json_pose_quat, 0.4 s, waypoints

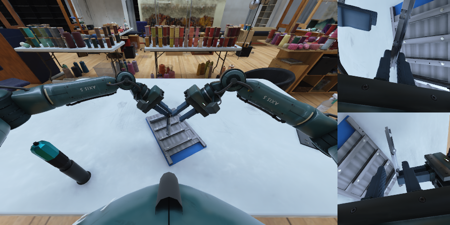R 426 -38 185, 1 70 -71, -1 71 70, 31. L 478 5 154, 0 -70 -71, 1 71 -70, 13. Base. Head 0 42. Camera 113 0 483, 74 0 -67, 0 -100 0
{"right": {"position": [0.426, -0.038, 0.185], "rotation": [0.005, -0.002, 0.925, 0.380], "gripper": 0.031}, "left": {"position": [0.478, 0.005, 0.154], "rotation": [0.003, 0.004, 0.925, -0.381], "gripper": 0.013}, "base": [0.000, 0.000, 0.000], "head": [0.001, 0.732]}

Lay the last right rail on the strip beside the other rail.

{"right": {"position": [0.427, -0.007, 0.155], "rotation": [0.010, 0.005, 0.928, 0.372], "gripper": 0.020}, "left": {"gripper": 0.000}}
